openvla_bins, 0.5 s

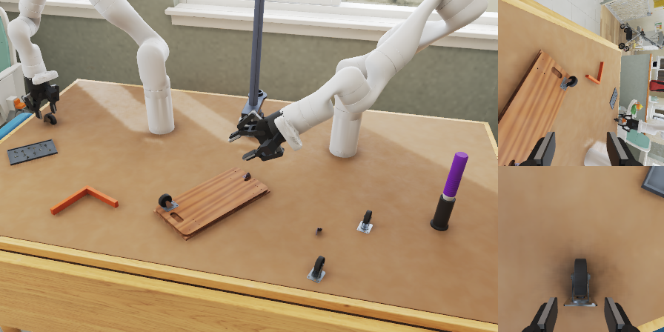R -753 -206 1712, -1 82 58, -61 45 -65, 50. L -15 -51 1169, -80 38 48, -57 -74 -37, 54. Camera 868, 0 -82 -57

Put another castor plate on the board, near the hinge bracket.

128 133 131 128 128 128 150 128 128 128 128 128 128 163
